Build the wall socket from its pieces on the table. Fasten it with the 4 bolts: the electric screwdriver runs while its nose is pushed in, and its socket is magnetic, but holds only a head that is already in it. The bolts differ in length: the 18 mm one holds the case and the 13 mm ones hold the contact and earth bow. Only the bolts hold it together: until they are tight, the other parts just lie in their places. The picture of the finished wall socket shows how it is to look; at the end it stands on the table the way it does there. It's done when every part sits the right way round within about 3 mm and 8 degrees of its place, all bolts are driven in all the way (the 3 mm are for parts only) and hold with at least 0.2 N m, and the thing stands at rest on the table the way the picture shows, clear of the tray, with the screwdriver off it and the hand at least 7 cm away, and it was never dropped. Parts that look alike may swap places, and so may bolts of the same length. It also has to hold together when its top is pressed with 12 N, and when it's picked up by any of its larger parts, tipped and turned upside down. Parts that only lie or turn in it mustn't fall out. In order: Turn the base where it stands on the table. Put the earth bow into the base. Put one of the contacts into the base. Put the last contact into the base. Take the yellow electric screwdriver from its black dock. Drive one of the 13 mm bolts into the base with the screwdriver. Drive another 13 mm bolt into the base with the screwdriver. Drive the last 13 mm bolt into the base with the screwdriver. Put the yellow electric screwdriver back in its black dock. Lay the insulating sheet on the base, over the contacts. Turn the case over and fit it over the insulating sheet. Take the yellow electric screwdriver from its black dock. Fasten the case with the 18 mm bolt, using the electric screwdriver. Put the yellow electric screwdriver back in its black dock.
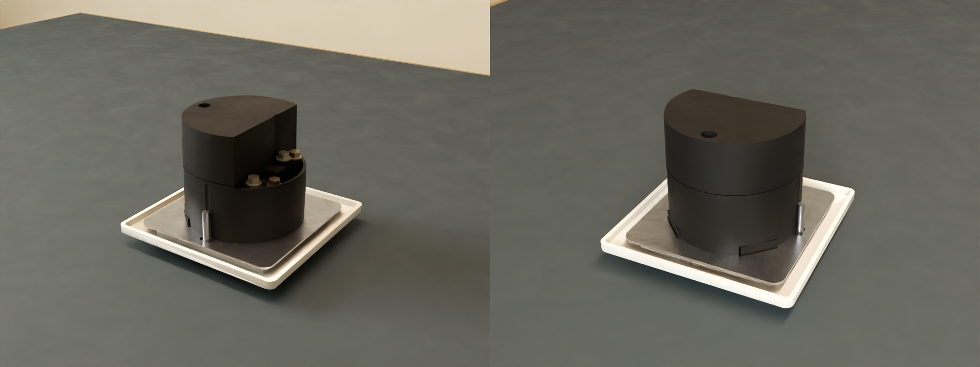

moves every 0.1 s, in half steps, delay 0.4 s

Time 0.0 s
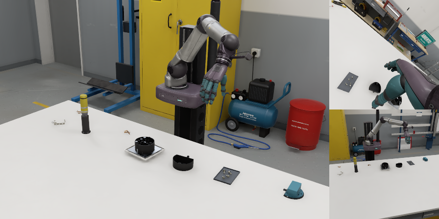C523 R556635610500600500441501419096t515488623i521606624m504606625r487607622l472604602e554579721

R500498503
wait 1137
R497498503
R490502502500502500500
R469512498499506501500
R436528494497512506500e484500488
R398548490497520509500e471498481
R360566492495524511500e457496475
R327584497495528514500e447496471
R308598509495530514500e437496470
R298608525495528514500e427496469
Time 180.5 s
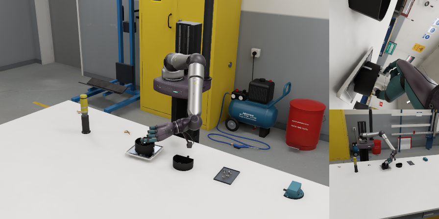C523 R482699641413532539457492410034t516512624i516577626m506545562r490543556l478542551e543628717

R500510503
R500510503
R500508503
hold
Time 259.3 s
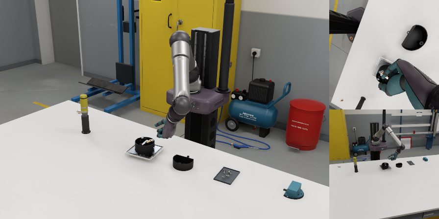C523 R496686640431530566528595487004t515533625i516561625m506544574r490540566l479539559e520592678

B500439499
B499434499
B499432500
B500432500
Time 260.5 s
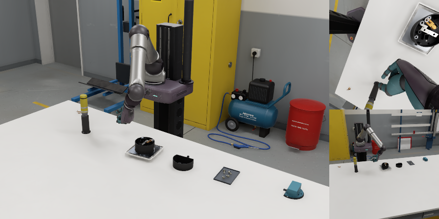C523 R444686678432530566529595486004t515533625i516561625m506544574r490540566l479539559e469592716

hold
hold
hold
hold
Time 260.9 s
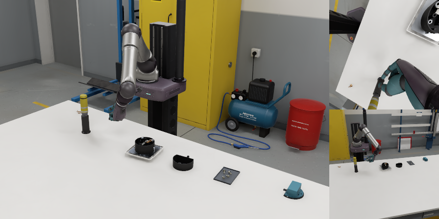C523 R436686685432530566529595486004t515533625i516561625m506544574r490540566l479539559e460592722

hold
hold
hold
hold
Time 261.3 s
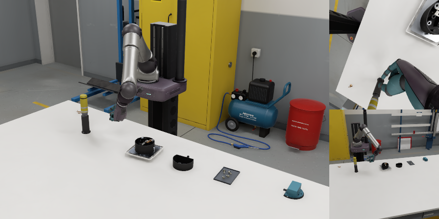C523 R436686684431530566528595487004t515533625i516561625m506544574r490540566l479539559e461592722

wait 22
R499492504499504499500
R496484507497508500500
R490468510496516499500
R483456515493526499500
R479444519491536497500
R475438523489542497500
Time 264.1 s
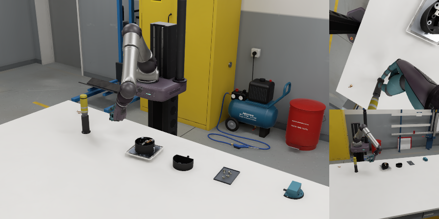C523 R436686684432530567529595486004t515533625i516561625m506544574r490540566l479539559e461592722

R471436525489548497500
R470440526487548499500
R468446528489550500500
R470452529489550500500
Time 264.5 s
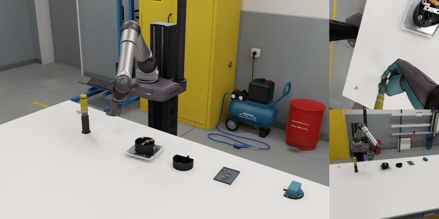C523 R435680686440533573527594480004t515533625i516561625m506544574r490540566l479539559e459589725

R471456530489550500500
R471458530487550502500
R470462529487550502500
R470464529487550505500
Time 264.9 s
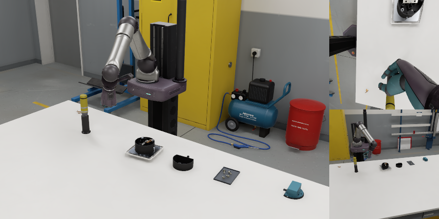C523 R430670691465539585520592466004t515533625i516561625m506544574r490540566l479539559e456584732

R468466531487550505500
R470466532489550506500
R470468535489548506500
R471470533490548507500
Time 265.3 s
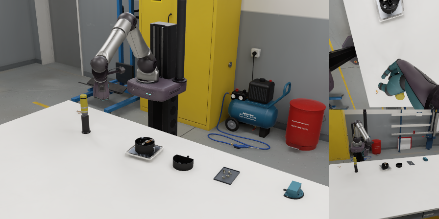C523 R427663695489545589508589456004t515533625i516561625m506544574r490540566l479539559e453581737

R470472535490548507500
R471474533492550509500
R471476536492550509500
R473478535492550509500
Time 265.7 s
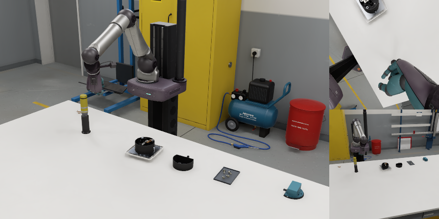C523 R423658700512551586492586450004t515533625i516561625m506544574r490540566l479539559e452577743

R473478535493550510500
R473480535493548510500
R474482536495548511500
R474484536495548511500
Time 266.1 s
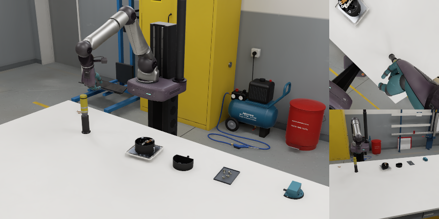C523 R419655705532556577474583451004t515533625i516561625m506544574r490540566l479539559e452574749

R474484536495550511500
R474486536496550513500
R474488536496550513500
R475490537499548513500
